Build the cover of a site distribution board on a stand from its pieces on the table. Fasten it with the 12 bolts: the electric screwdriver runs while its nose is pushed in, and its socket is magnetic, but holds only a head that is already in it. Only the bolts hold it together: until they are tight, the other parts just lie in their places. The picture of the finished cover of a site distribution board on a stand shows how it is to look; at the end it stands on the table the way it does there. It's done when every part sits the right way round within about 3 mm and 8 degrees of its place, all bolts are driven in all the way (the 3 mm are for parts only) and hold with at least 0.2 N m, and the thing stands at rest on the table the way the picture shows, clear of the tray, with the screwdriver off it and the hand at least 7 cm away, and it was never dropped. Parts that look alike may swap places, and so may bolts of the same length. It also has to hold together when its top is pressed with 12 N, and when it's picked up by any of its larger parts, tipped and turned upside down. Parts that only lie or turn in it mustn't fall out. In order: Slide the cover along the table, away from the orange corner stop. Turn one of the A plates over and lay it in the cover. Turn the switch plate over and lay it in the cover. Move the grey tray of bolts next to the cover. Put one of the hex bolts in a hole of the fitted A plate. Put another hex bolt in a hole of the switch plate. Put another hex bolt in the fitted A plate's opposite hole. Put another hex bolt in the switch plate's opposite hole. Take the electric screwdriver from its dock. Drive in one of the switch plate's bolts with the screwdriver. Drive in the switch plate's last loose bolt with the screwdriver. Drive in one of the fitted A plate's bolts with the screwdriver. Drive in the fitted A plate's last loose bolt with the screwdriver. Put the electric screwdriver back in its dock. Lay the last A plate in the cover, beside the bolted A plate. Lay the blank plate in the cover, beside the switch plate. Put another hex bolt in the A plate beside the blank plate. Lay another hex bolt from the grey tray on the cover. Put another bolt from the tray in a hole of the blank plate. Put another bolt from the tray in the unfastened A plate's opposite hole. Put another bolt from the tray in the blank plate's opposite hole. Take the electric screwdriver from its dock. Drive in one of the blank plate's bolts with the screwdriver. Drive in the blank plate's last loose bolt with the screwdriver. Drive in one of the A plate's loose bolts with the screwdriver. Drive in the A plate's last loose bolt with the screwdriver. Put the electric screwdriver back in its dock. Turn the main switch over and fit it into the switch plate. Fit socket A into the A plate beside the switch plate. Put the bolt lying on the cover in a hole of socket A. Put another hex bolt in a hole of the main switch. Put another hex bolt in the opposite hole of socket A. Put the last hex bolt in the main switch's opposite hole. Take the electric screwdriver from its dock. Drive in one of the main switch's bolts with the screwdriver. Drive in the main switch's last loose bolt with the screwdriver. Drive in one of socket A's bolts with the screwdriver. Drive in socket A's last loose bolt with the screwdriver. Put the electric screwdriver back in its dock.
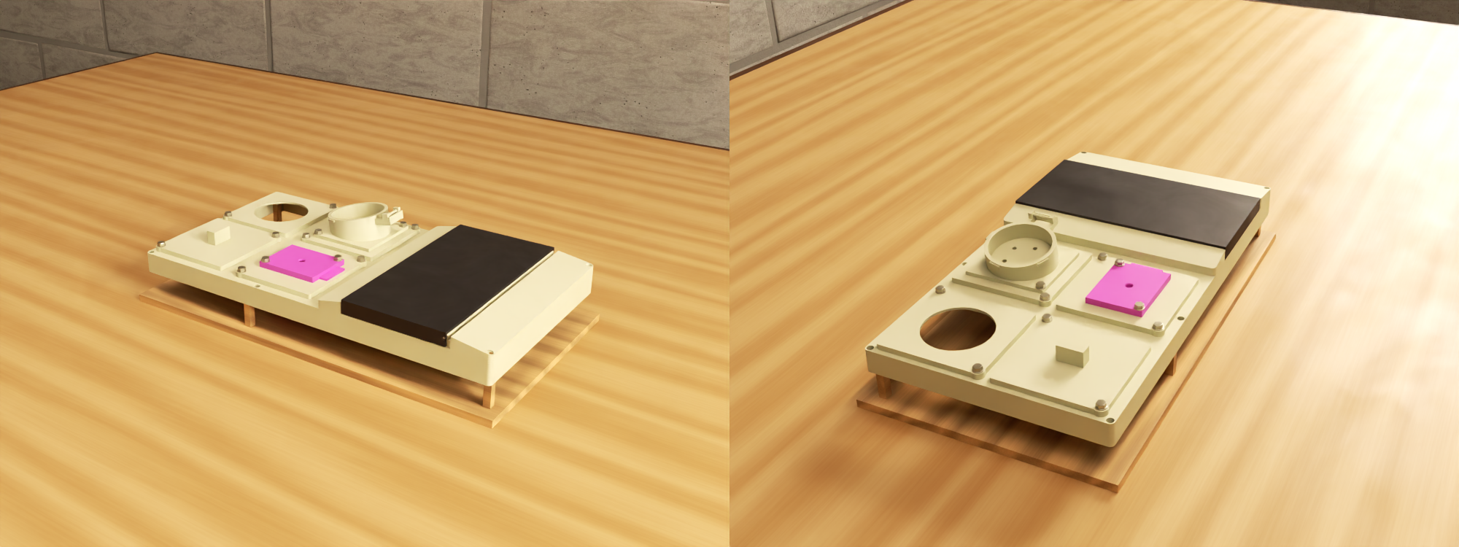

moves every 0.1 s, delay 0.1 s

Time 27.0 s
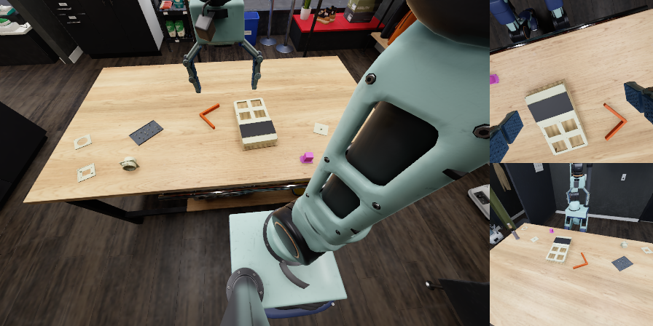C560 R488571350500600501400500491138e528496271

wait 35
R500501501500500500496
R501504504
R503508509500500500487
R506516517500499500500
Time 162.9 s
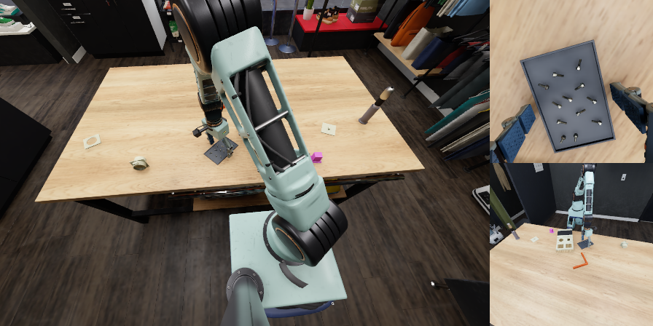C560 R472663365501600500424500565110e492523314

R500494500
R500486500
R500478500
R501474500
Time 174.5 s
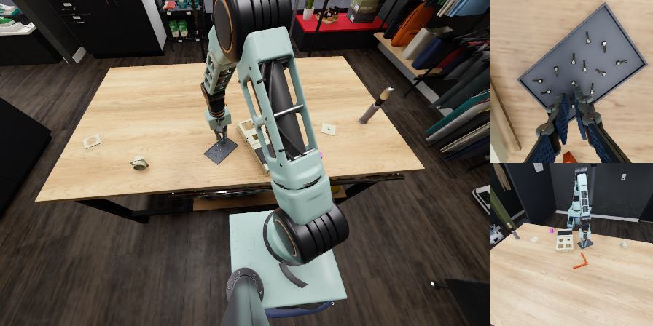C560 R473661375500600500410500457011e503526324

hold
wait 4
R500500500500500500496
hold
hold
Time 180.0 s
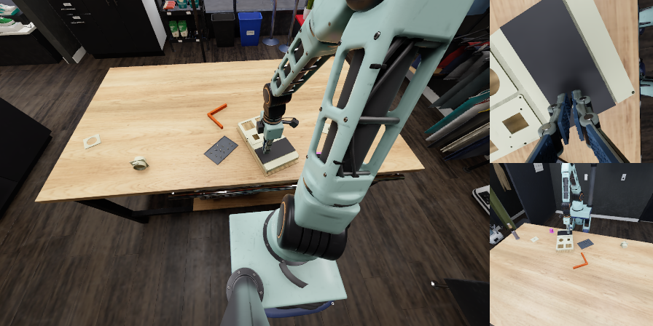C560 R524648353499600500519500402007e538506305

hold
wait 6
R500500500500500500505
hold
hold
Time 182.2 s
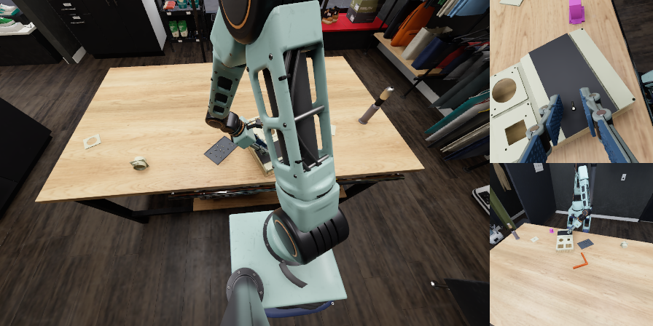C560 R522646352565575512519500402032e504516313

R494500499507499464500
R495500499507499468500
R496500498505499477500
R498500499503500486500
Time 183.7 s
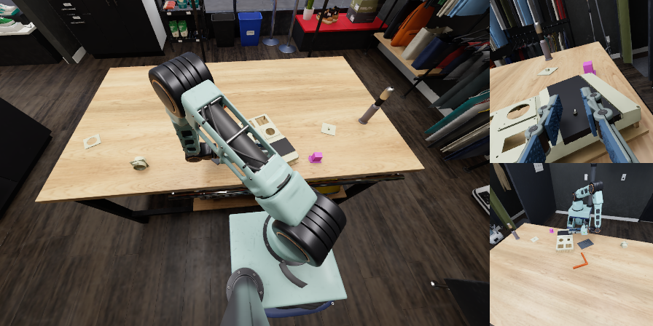C560 R519646352596520520520501402031e472549320

R499504499
R499504499
R499504500
R500504501
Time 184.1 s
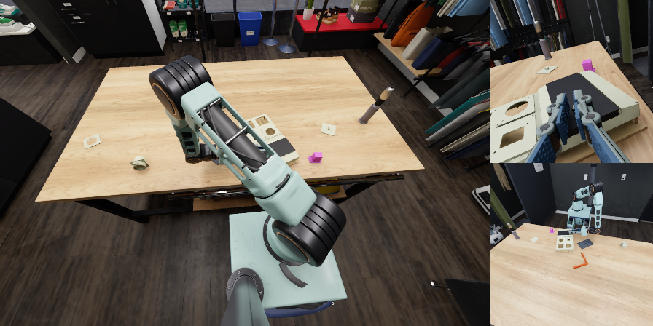C560 R519648351596520520520501402012e471550320

R500503501
R500503500
R500503500
R500504500
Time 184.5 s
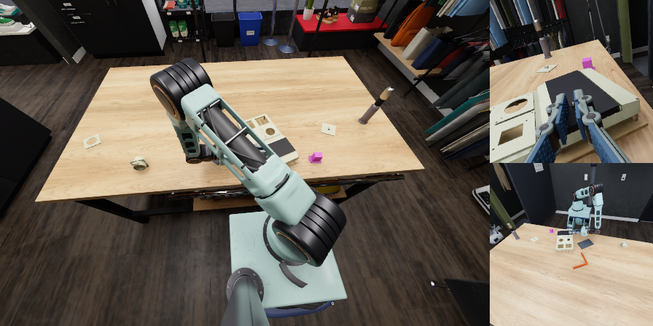C560 R519649352596520519520501402011e471552320

R500503500
R500500500
hold
hold
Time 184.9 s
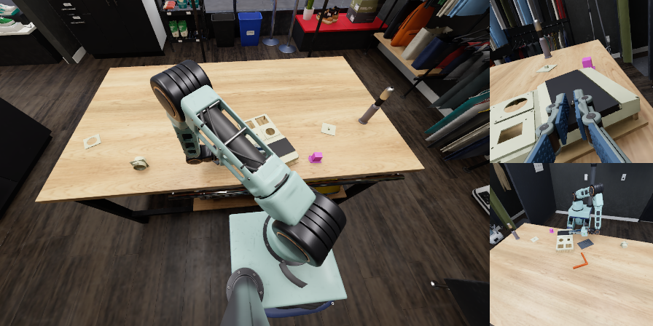C560 R519649352596519520520501402011e471552321

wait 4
R500500500500500500494
R500500499500500500494
R500500499500500500491
hold
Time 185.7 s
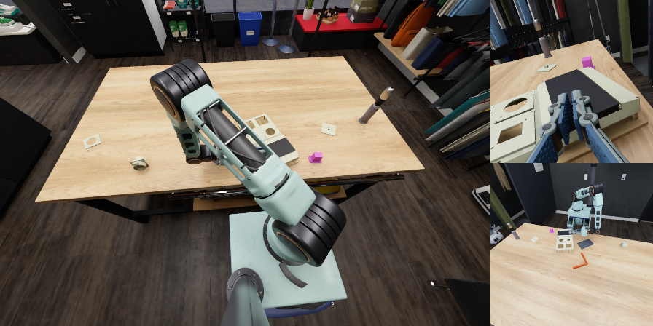C560 R519649352596520520520501402006e471552320

hold
hold
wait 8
R500497500
R500493501500500501500
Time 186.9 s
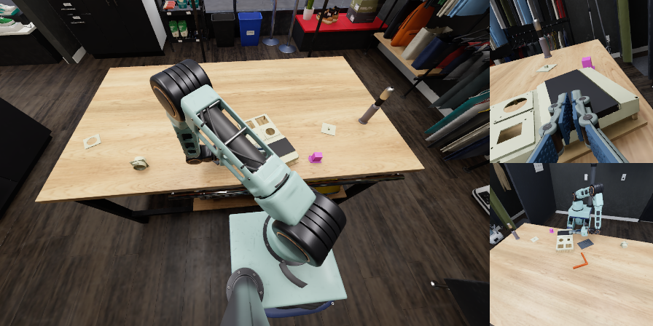C560 R519649352596520520520501402005e471552320

R501488505499499505500
R502484511497497510500
R503483519495493518500
R504486525493491525500
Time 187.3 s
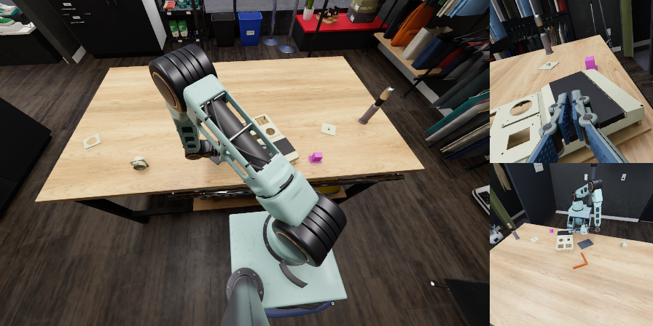C560 R519645354594527521522500402005e476543319

R505492528491490529500
R505497530489489530500
R506499530488489530500
R505500529487489529500
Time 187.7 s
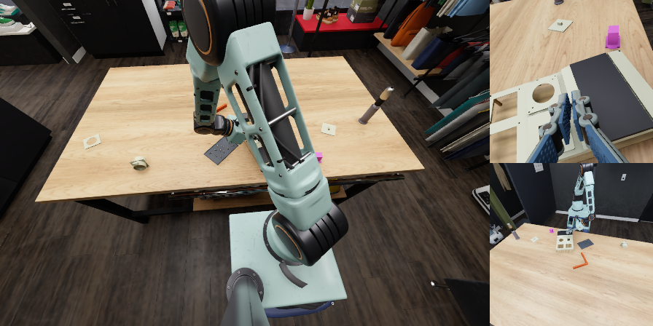C560 R521641364575561527534500406005e499519314

R504500529486489529500
R503499530485489528500
R504497530484488526500
R504497529484487525500
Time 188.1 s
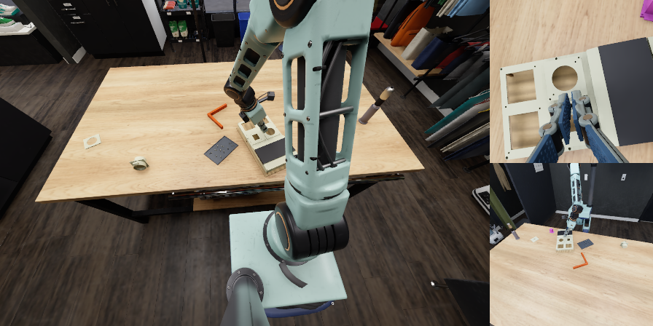C560 R522641378533593518551499414005e524510312

R502499523486483520500
R500502516489478514500
R498506508493473507500
R497508503498470503500
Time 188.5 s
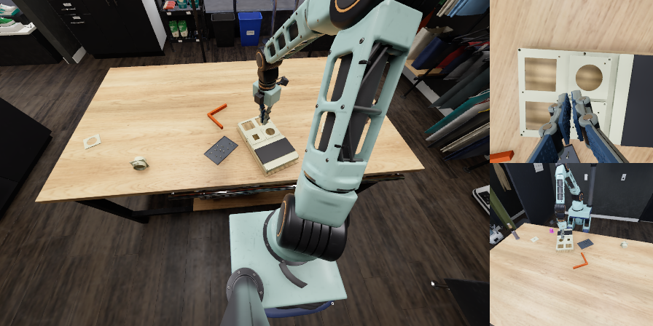C560 R523640388504600503569499427005e545517321

R497509501500469501500
R497509500500469500500
R498508501500470500500
R498506501500472500500
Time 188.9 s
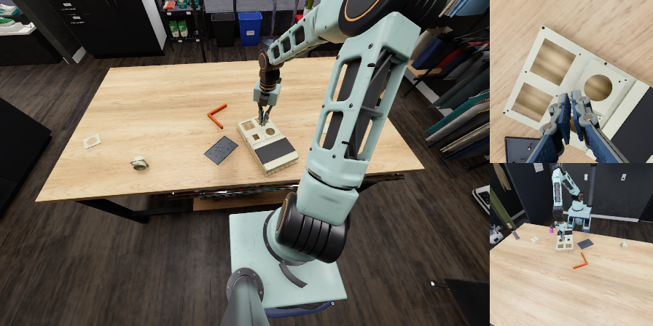C560 R523643389499600499593500464005e550521324

R499505501500479500500
R499503500500487500500
R500502499500494500500
R500501499500498500500
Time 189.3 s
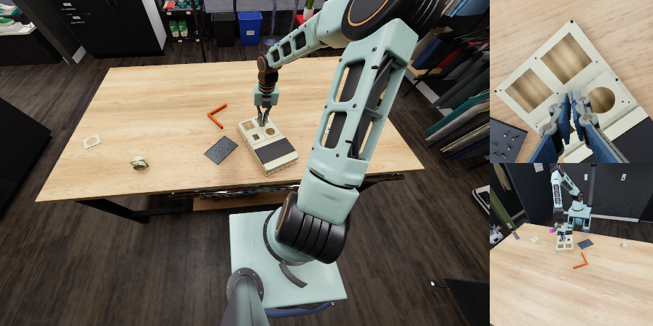C560 R522645390500600499600500502005e553524326

hold
hold
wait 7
R500501501
R500503501
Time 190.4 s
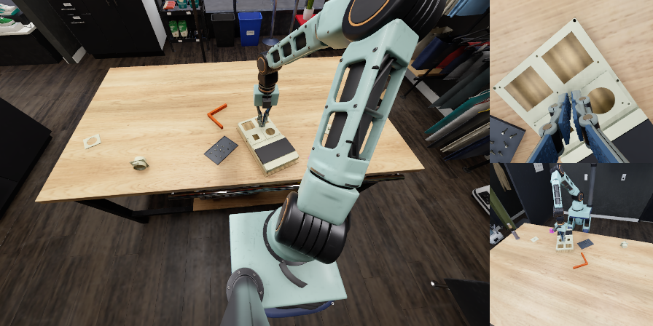C560 R522646390500600499600500504005e553524326

R499504500
R499504499
R500504500
R500503500
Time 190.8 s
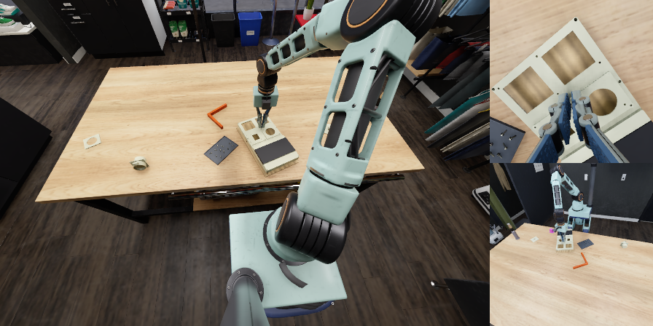C560 R522647390500600499600500504005e553525327

R500502500
R500502500
R501503500
R501503500
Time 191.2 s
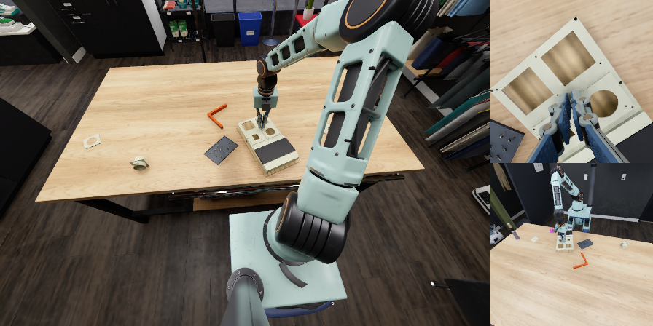C560 R522648390500600499600500504005e553525327

R500502500
R500502500
R500502500
hold
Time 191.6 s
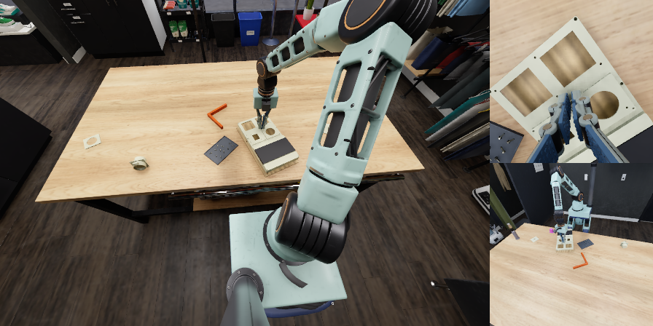C560 R522649390500600499600500504005e553526328

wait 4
R500501500
R500502500
R500503500
R500503500
hold
R500504499
R500503499
hold
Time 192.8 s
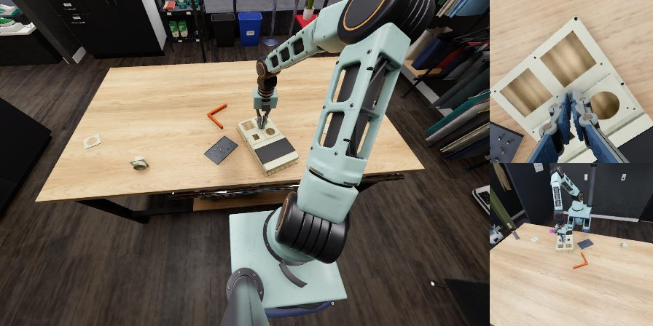C560 R522650390500600499600500504005e553526328

R501503499
hold
R502503500
hold
R501503500
R500504501
